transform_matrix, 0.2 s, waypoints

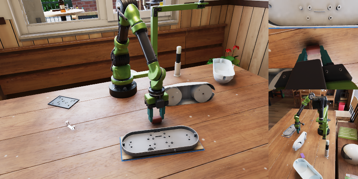R 341 72 29, 0 0 -100, 0 -100 0, 46. Camera 967 -203 556, -84 24 -49, 30 95 -5
matrix: 1.000 -0.001 0.002 0.341 -0.001 -1.000 -0.002 0.072 0.002 0.002 -1.000 0.029; gripper: 0.046

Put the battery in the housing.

matrix: 1.000 -0.015 -0.001 0.360 -0.015 -1.000 -0.003 0.066 -0.001 0.003 -1.000 0.059; gripper: 0.041
